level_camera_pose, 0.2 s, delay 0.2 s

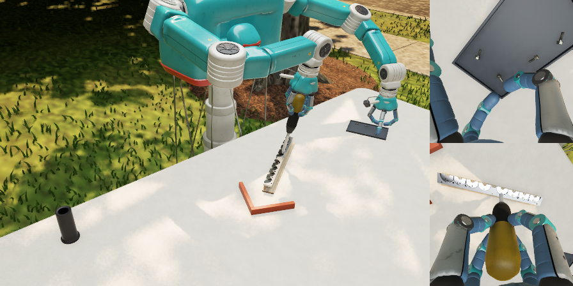R 258 527 1044, -13 99 7, 80 6 59, 26, tips 0 -19 123, 21 0 122, 0 21 123, -19 0 123. L 656 706 1274, 4 100 -2, -88 5 47, 13, tips 0 13 111, 96 0 108, 0 -13 111, -96 0 108. Base. Camera 734, 0 53 85, 100 0 0
R564632511487599507580506559026t500500500i500500500m500500500r500500500 L664677569504600498412505547013t500500500i500500500m500500500r500500500 B500500500

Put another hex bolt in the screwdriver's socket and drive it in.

R564633511487599507580506559011t498524486i471501482m493465476r533501478
